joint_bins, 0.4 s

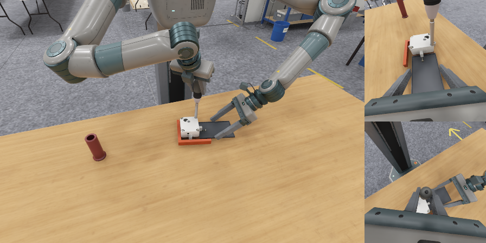R joints 61 35 -67 114 -83 89 120, 441 -62 185, -36 36 -86, 70 71 0, 32. L joints 81 28 -128 95 -37 21 -88, 501 5 17, -18 -69 -70, -97 25 0, 96. Torso joints 753. Base. Camera 994 -313 589, -69 23 -69, 32 95 0

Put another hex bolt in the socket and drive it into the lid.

127 128 128 128 127 128 127 45 128 128 128 128 128 128 128 171 128 128 128 128
